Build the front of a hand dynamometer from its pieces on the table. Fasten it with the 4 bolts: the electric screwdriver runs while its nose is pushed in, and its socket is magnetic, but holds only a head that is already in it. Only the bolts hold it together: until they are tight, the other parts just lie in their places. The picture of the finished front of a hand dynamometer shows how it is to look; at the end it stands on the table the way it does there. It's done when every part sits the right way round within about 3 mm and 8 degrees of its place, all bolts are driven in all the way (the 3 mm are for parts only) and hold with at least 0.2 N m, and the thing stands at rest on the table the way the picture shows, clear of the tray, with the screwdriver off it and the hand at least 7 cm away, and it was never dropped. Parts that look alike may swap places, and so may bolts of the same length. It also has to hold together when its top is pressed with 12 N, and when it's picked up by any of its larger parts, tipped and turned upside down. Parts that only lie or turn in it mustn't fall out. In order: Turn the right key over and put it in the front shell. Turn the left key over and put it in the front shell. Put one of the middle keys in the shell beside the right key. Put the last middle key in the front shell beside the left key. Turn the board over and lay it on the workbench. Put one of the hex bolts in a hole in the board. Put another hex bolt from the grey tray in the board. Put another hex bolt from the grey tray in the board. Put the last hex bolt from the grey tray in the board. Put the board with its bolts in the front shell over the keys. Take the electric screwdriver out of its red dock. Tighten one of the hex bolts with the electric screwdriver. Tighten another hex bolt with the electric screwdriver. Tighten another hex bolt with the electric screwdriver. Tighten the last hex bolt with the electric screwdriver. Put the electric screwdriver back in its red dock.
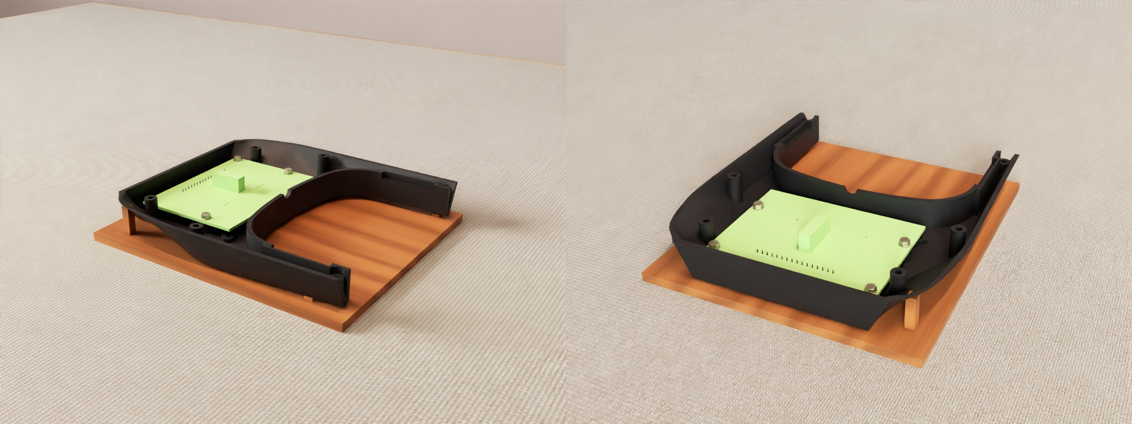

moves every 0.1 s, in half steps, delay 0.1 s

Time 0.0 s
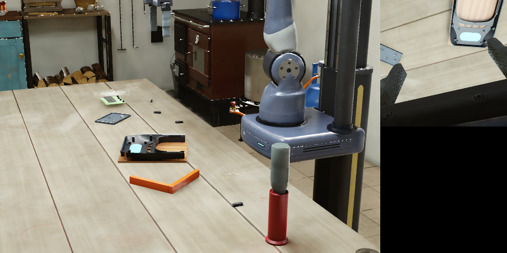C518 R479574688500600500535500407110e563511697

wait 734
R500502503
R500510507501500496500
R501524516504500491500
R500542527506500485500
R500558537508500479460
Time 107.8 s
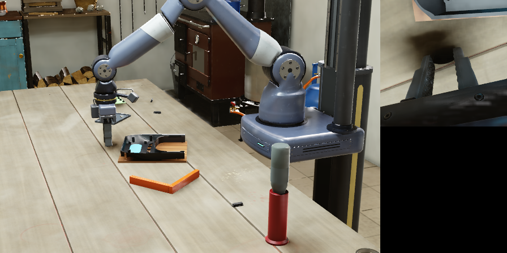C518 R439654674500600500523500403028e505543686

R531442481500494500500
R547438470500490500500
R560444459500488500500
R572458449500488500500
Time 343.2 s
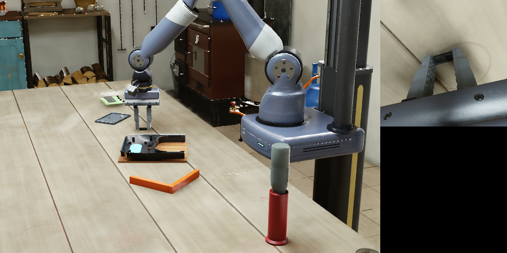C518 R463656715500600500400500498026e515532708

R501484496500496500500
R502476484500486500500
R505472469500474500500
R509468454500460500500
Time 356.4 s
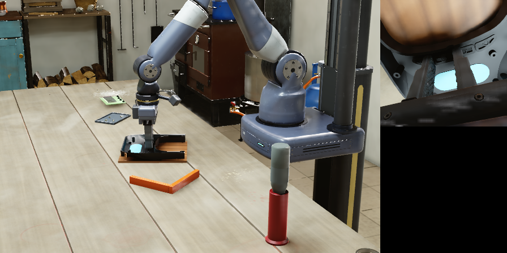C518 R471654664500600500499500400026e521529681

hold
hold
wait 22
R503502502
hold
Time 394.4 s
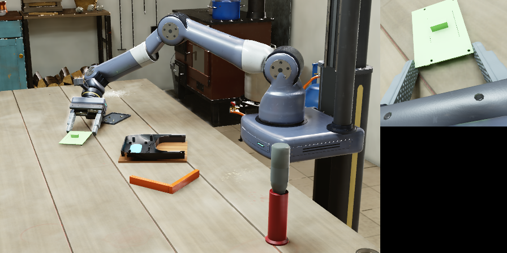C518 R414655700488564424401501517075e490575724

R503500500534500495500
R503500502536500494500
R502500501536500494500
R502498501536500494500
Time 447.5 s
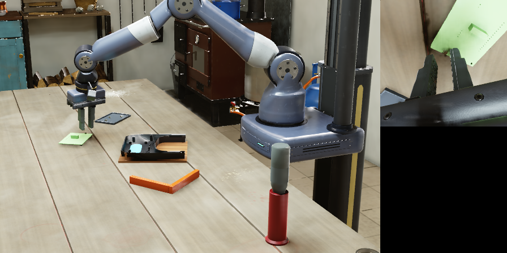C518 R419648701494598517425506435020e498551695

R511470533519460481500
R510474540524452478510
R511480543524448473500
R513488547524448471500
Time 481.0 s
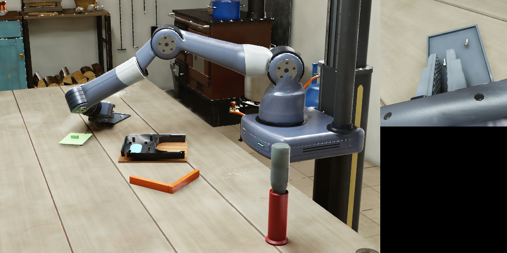C518 R431655748530545584594500466007e485582699

hold
R502500501499500502497
hold
R502500501500500500500
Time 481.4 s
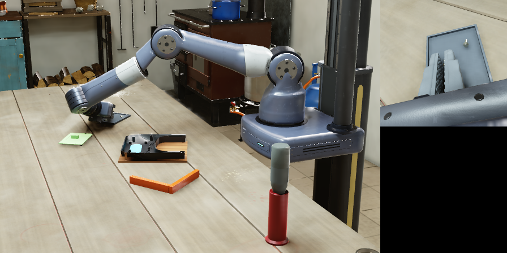C518 R431654748530546584594501466006e485581699

hold
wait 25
R500498500
R500496500
R498490493496500502500
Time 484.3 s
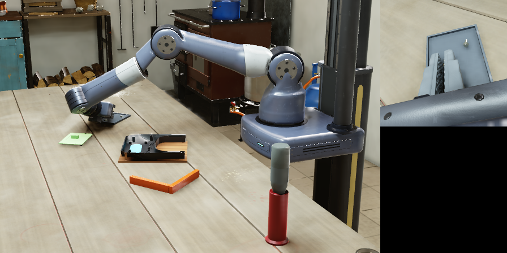C518 R431654748530546584594500466006e485582699

R493480482488500506500
R485472469475500511500
R474468454461502516500
R466470438453502520500
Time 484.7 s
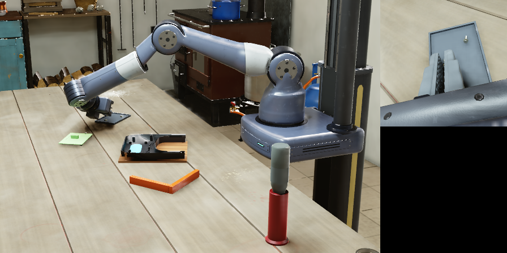C518 R428650743527558577594501465006e487573699

R462480427446502523500
R459488423442502525500
R458494422439504525500
R457500419439504525500
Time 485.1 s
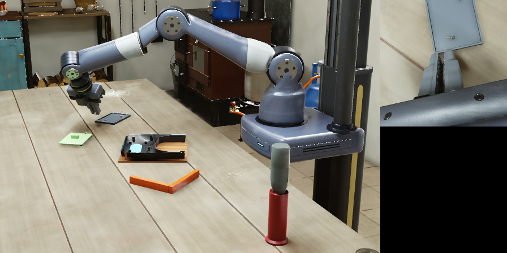C518 R418646725514590541593503462006e490565700

R461510422441504524500
R462518423441502524500
R462522433446502520500
R469524445455504517500
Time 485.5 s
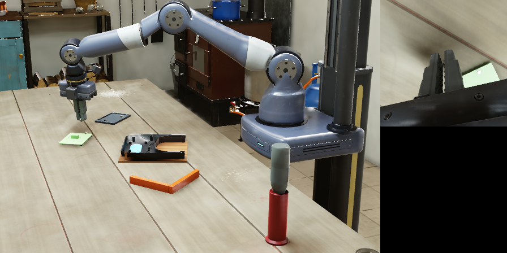C518 R411649711500600505591502459006e491564704

R480520463466502512500
R491512479480502507500
R499506492490500503500
hold
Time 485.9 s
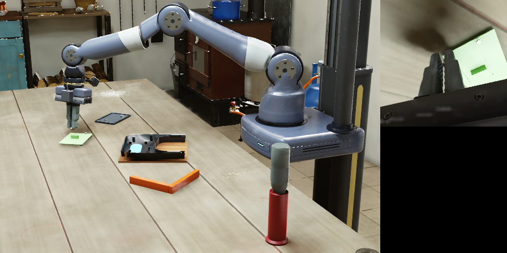C518 R406652703492598484591500458006e490566706

R502500501
hold
hold
hold
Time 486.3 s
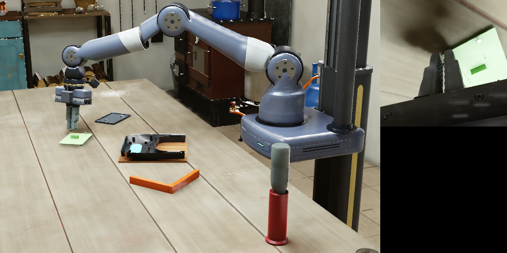C518 R406653703492598484591500458006e490566706

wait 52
R503500500
hold
R503500500
R501502498
R502504497
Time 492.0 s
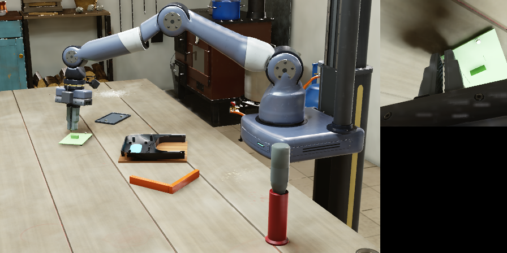C518 R406654703492598484591500458006e490566706

R504504498
R504502501
hold
R503500500
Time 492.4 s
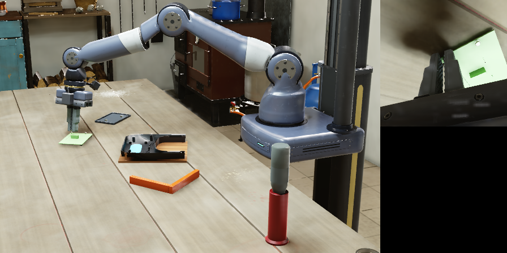C518 R407654703492598484591500458006e490566706

R503500500
hold
R502502501
hold
R502498501
hold
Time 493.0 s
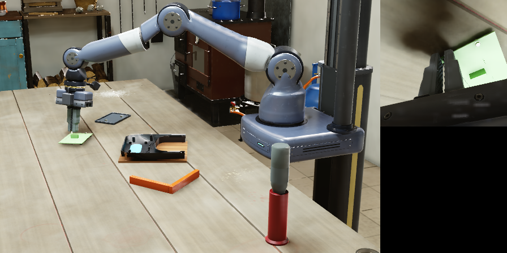C518 R407654703492598483591500458006e490566706

hold
hold
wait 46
R503498500500502503500
R502498501
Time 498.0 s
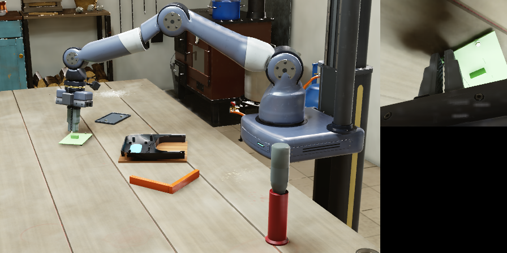C518 R407654703491598484590501457006e490565706

hold
R500500500500500503500
hold
R503500500
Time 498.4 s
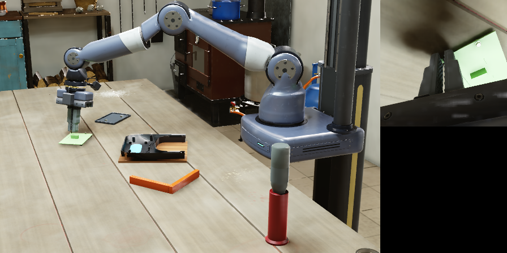C518 R407654703490598484590502457006e491564706

hold
R503500500
hold
R502500501
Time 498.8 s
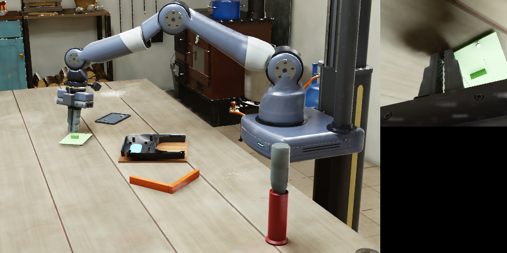C518 R407655703490598484590502457006e491564706

hold
hold
hold
hold
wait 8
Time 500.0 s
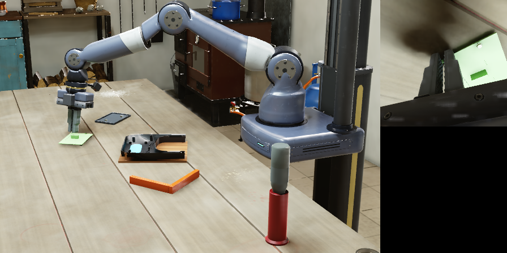C518 R407655703490598484590502457006e491564706

hold
hold
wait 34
R501500498500500500514
hold
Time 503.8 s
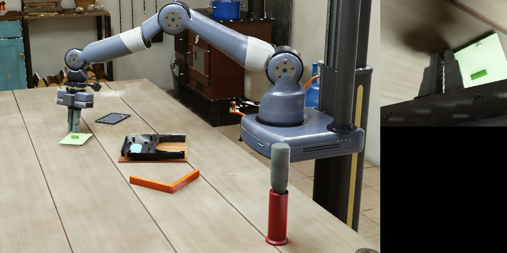C518 R407655703490598484590502457011e491564706

hold
hold
hold
hold
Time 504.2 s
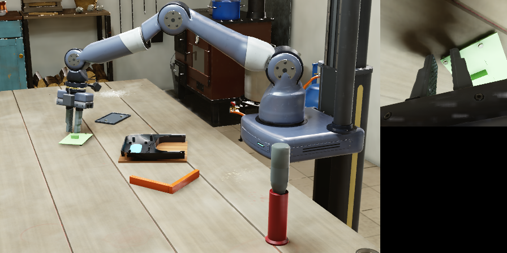C518 R407655703490598484590502457020e490565706

hold
hold
hold
hold
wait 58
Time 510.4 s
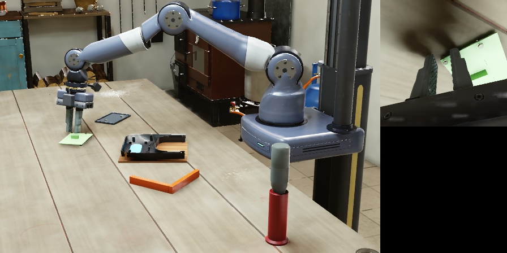C518 R407655703490598484590502457020e490565706

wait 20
R502498501
R502494501
R502488501
R505478504501500498500
R508470506504502498500
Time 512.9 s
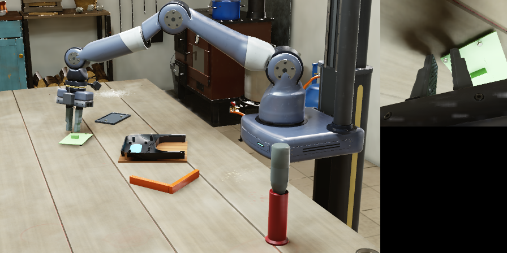C518 R407652704491598485590502457020e491563706

R515462516514502495500
R526460532524504488510
R538464550536506482500
R546472566545508476500
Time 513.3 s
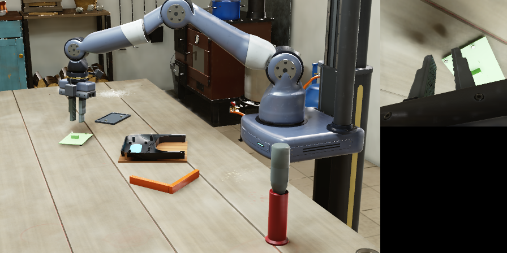C518 R414645712501600506589502454030e493559704

R551482572550510472500
R555490577554510470500
R555498577555510469500
R554502575552510469500
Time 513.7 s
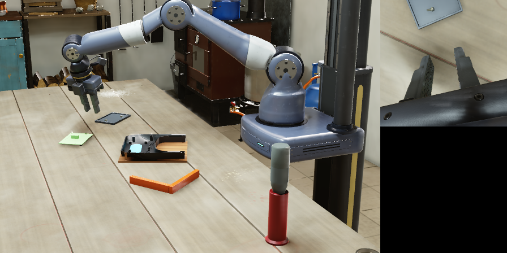C518 R425643728524588541586501448030e491562701

R556510576552512466500
R558518577552512466500
R552524571548508468500
R547524564541508471500
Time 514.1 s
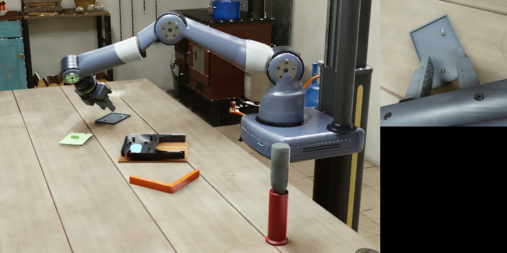C518 R435646742543564564582501443030e487574702

R538522550531506478500
R525518533521504485500
R513508517511502491500
R505504506
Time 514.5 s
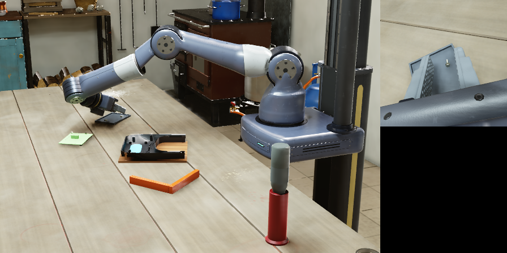C518 R440650750553546571580500440030e484584704

hold
hold
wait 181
R501500498500500500481
R503502500500498500500
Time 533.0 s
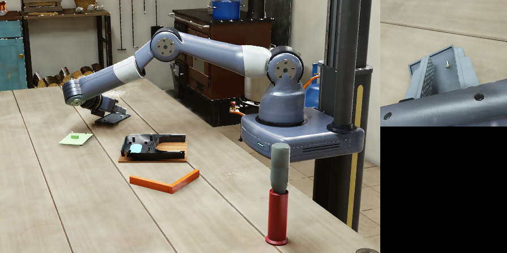C518 R440651750553546572580500441020e484584704

R503504502500496500500
R505506504500494500500
R505508504500492500500
R503508502500492500500
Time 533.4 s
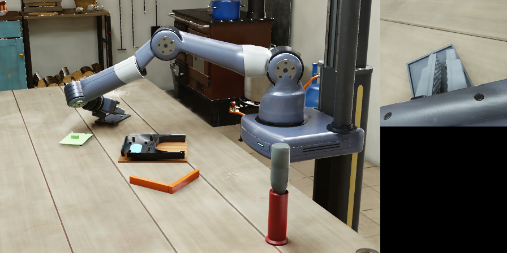C518 R441652750550546574583500444011e485583703

R502508501500492500500
R503508502
R503504502499498502500
R502504501
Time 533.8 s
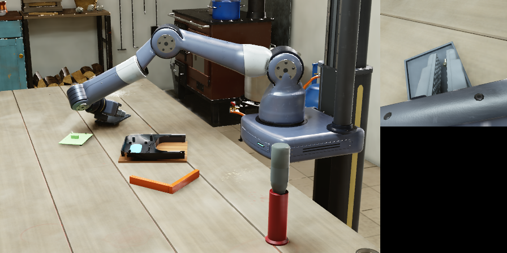C518 R441654751547546575585500447011e485581703

R502502501
hold
hold
hold
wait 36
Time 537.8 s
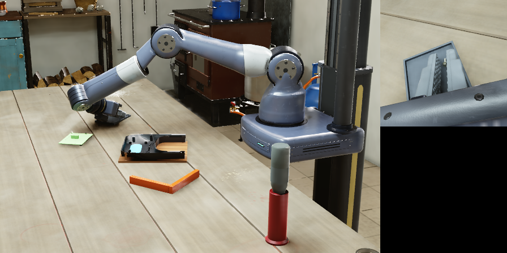C518 R441655751547546575585500447011e485582703

hold
hold
hold
hold
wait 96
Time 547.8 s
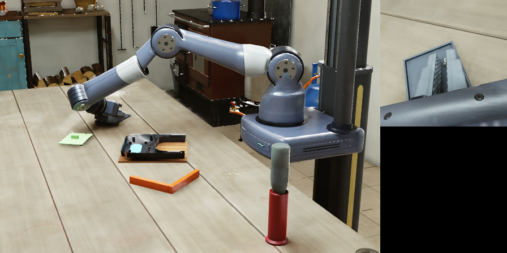C518 R441655751547546575585500447011e485582703

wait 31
R503500500500500500497
hold
hold
R502500501500500500497
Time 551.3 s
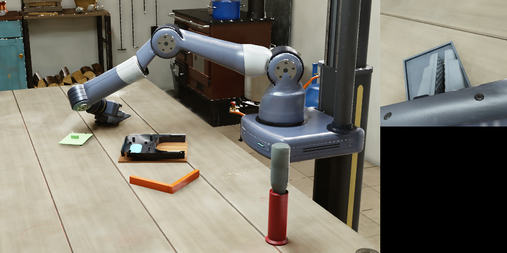C518 R441655751547546576585500447007e485582703

hold
hold
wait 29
R502498501
R501494498499500502500
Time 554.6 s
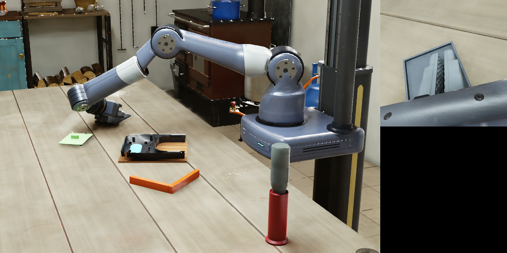C518 R441654751547546576585500447006e485582703

R498488489496500505500
R493480475492500511500
R486472455484504518500
R477466433477506525500
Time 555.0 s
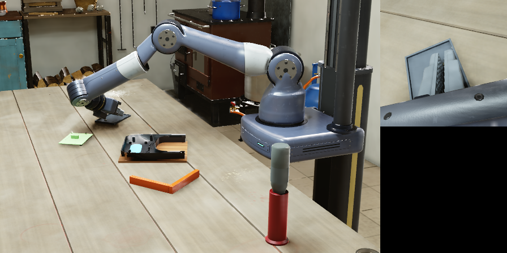C518 R439651745544554572584503446006e486575701

R469468418471508533500
R466476408466510537500
R464488404463512537500
R460496396460512540500
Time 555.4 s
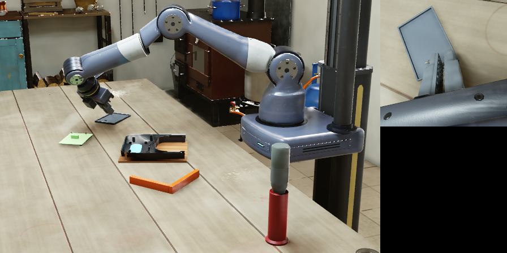C518 R432646726531579553578511439006e490564697

R459500390459514539500
R464500390457516538500
R465504388456516537500
R464512390455516534500
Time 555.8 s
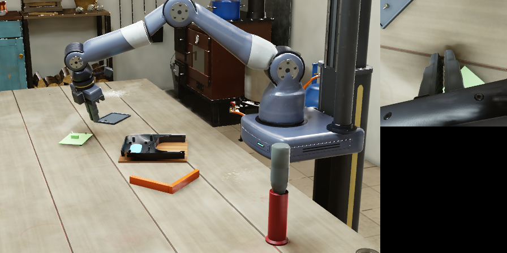C518 R422646698506598519566510425006e495555693

R465522395456514533500
R470524406460514528500
R477522426467512521500
R482516450477508515500
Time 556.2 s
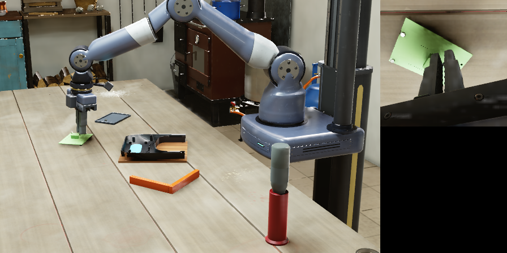C518 R416651681490599495558502418006e496553691

R491510471486504509500
R498504489
hold
hold
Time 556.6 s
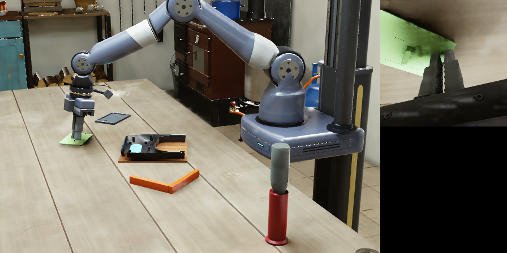C518 R415652677486598490556499417006e496553691

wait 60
R501500498
R501502498
R503504500
R503504500
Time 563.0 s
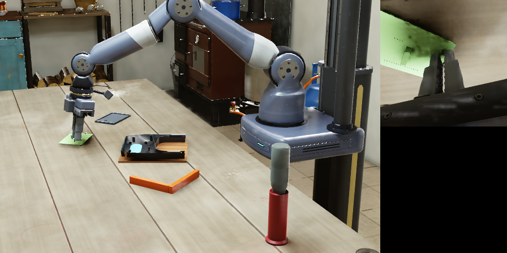C518 R415653677486598490556499417006e496554691

R503504500
R503504500
hold
hold
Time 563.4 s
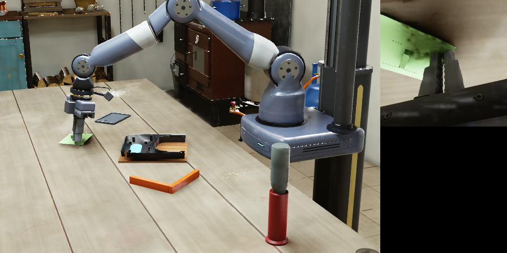C518 R415654677486598490556499417006e496554691

R503500500
hold
R502498501
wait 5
R501498498
hold
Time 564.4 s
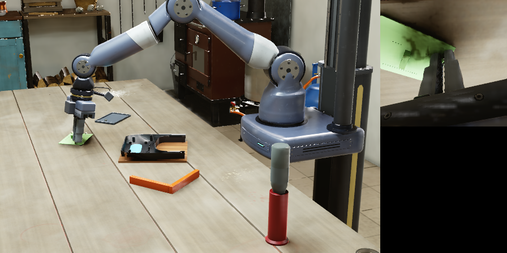C518 R415654677486598490556499417006e496554691

hold
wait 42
R502498501502500501500
R502498501503500502500
R499498502505502504500
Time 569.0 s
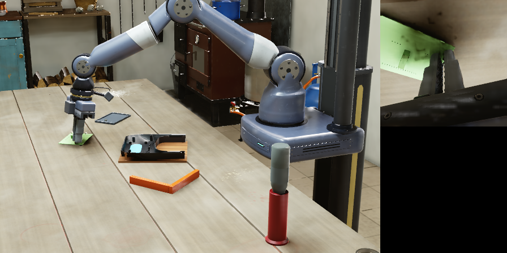C518 R415654677486598490556500417006e496554690

R499498502505502504500
R500498503506502502500
R502500501
R502500501502500501500
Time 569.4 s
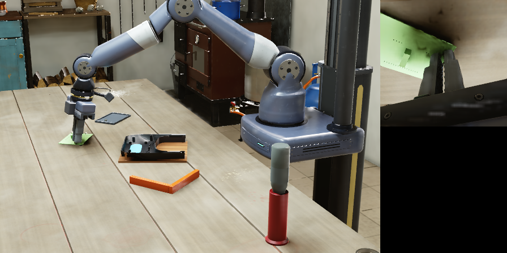C518 R415654677484599495555504417006e497553689

R502500501502500501500
R502498501500500500500
hold
hold
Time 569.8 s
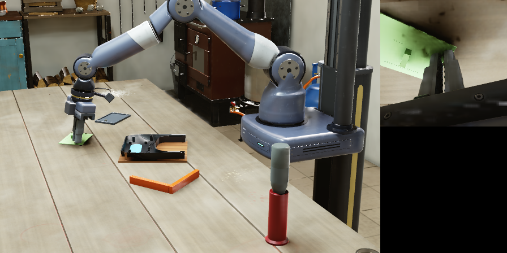C518 R415654677484599495555505417006e497553689

hold
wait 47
R502500501501500498500
hold
R502500501501500498500
